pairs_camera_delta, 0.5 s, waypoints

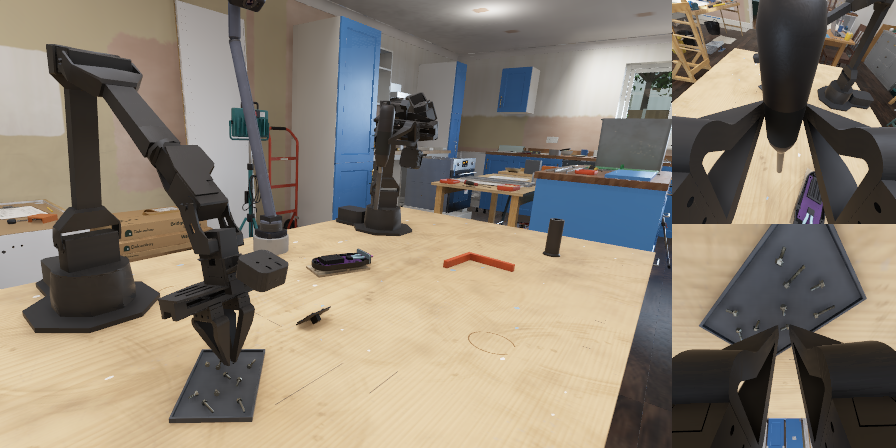R -141 176 520, 13 99 11, 58 -16 80, 10. L 102 -176 820, -60 48 -65, -80 -25 55, 32. Camera 337, 4 -97 -23

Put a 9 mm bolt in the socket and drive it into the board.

R: rotation rx=+0.1 ry=-0.2 rz=+0.1 grip=+3 | L: position x=+0 y=+1 z=+0 rotation rx=+0.2 ry=+0.4 rz=+0.3 grip=-5
